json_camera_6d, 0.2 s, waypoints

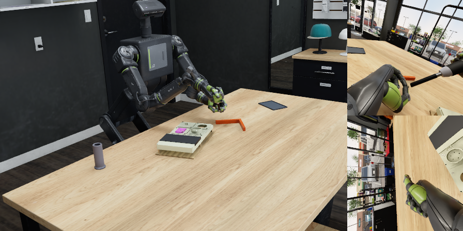R 255 -115 1866, 96 -9 -28, -6 87 -49, 0, tips 54 100 77, 22 32 65, 5 28 63, -11 27 62, -27 37 70. L 240 -18 2062, 18 74 -65, -97 22 -1, 0, tips 18 -39 106, 19 -51 108, 7 -43 67, -10 -41 60, -21 -40 54. Base. Camera 731, -6 -94 -32
{"right": {"position": [0.255, -0.115, 1.866], "rotation": [-0.289, -0.487, -0.824, -0.062, 0.869, -0.491], "gripper": 0.000, "thumb": [0.054, 0.100, 0.077], "index": [0.022, 0.032, 0.065], "middle": [0.005, 0.028, 0.063], "ring": [-0.011, 0.027, 0.062], "little": [-0.027, 0.037, 0.070]}, "left": {"position": [0.240, -0.018, 2.062], "rotation": [-0.138, -0.636, -0.759, -0.975, 0.223, -0.009], "gripper": 0.000, "thumb": [0.018, -0.039, 0.106], "index": [0.019, -0.051, 0.108], "middle": [0.007, -0.043, 0.067], "ring": [-0.010, -0.041, 0.060], "little": [-0.021, -0.040, 0.054]}, "base": [0.000, 0.000, 0.000]}

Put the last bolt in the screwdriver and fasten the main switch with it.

{"right": {"position": [0.255, -0.115, 1.866], "rotation": [-0.287, -0.484, -0.827, -0.064, 0.871, -0.488], "gripper": 0.000, "thumb": [0.054, 0.100, 0.077], "index": [0.022, 0.035, 0.062], "middle": [0.005, 0.033, 0.058], "ring": [-0.012, 0.030, 0.057], "little": [-0.027, 0.037, 0.068]}, "left": {"position": [0.238, -0.020, 2.059], "rotation": [-0.078, -0.652, -0.754, -0.984, 0.172, -0.047], "gripper": 0.000, "thumb": [0.019, -0.042, 0.104], "index": [0.020, -0.049, 0.107], "middle": [0.007, -0.044, 0.067], "ring": [-0.010, -0.041, 0.060], "little": [-0.021, -0.040, 0.054]}, "base": [0.000, 0.000, 0.000]}
